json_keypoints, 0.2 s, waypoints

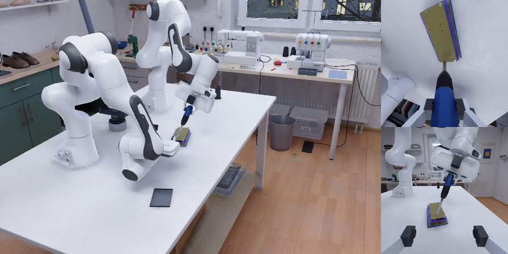R 440 -237 897, 0 99 14, 100 0 -1, 80. L 459 -16 945, -35 -26 -90, 94 -4 -35, 28. Camera 1158 -1452 1587, -40 82 -42, 90 42 -2
{"right": {"points": [439.9, -356.1, 879.7, 389.8, -237.4, 897.0, 489.5, -237.1, 896.4]}, "left": {"points": [500.8, 14.9, 1053.6, 481.9, -17.5, 937.1, 436.8, -15.5, 953.8]}}

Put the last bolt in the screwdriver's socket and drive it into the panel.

{"right": {"points": [439.9, -356.2, 879.8, 389.7, -237.6, 897.0, 489.5, -237.3, 896.4]}, "left": {"points": [500.4, 14.5, 1054.5, 468.7, -17.4, 942.8, 450.0, -16.6, 949.7]}}
